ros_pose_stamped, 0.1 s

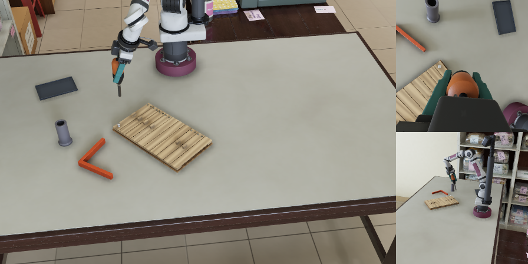R 346 -220 218, -22 -35 -91, -97 1 23, 37. Camera 1654 -99 1130, -73 8 -67, 12 99 -1
pose: {position: {x: 0.3463, y: -0.2197, z: 0.2185}, orientation: {x: 0.701, y: -0.682, z: 0.045, w: 0.205}}
gripper: {position: 0.0370}

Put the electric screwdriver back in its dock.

pose: {position: {x: 0.3644, y: -0.2656, z: 0.2328}, orientation: {x: 0.736, y: -0.652, z: 0.052, w: 0.171}}
gripper: {position: 0.0273}
